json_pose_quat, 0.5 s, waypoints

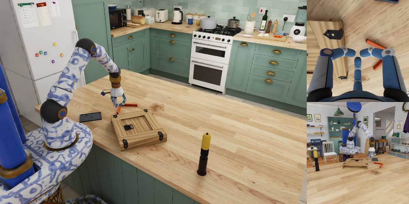R 553 102 87, 1 0 -100, 89 46 0, 12, tips 0 -15 133, 12 7 132, -12 7 133. Base. Camera -383 -873 868, 71 51 -49, 59 -81 0
{"arm": {"position": [0.553, 0.102, 0.087], "rotation": [0.004, 0.519, 0.855, 0.000], "gripper": 0.012, "thumb": [0.000, -0.015, 0.133], "index": [0.012, 0.007, 0.132], "middle": [-0.012, 0.007, 0.133]}, "base": [0.000, 0.000, 0.000]}

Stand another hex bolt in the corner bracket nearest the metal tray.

{"arm": {"position": [0.462, 0.230, 0.074], "rotation": [0.001, 0.488, 0.873, -0.003], "gripper": 0.013, "index": [0.012, 0.007, 0.133], "middle": [-0.013, 0.008, 0.133]}}
